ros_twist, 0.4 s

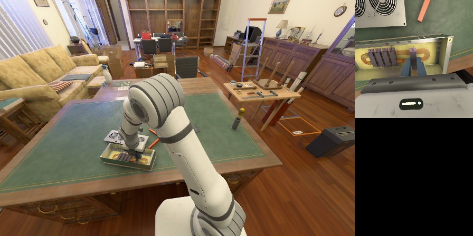R 413 327 65, 0 0 -100, -28 -96 0, 15. Base. Camera 7 140 709, 74 -9 -66, -12 -99 0

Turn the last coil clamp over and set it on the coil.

twist: {linear: {x: 0.001, y: 0.000, z: -0.017}, angular: {x: 0.00, y: 0.00, z: 0.00}}
gripper: {position: 0.000}
cmd_vel: {linear: {x: 0.000, y: 0.000}, angular: {z: 0.000}}
